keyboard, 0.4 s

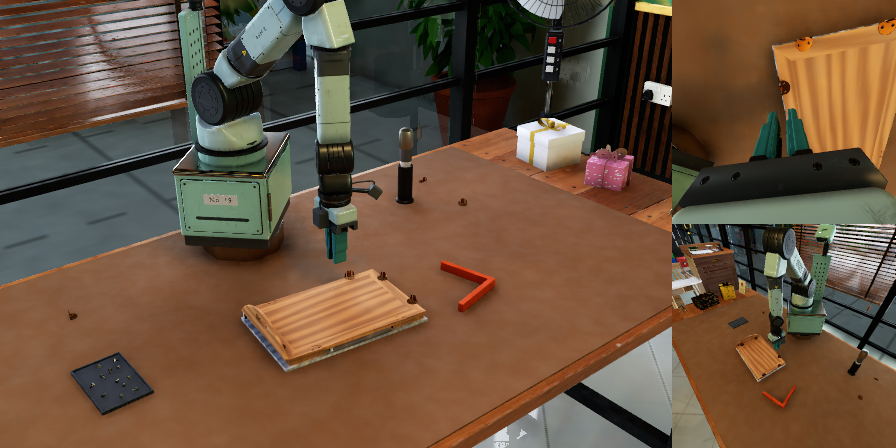R -15 789 1431, 0 100 0, 51 0 -86, 14. Camera 875, -1 45 89, 100 2 0

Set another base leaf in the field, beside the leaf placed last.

> a1 f17 s1 x1
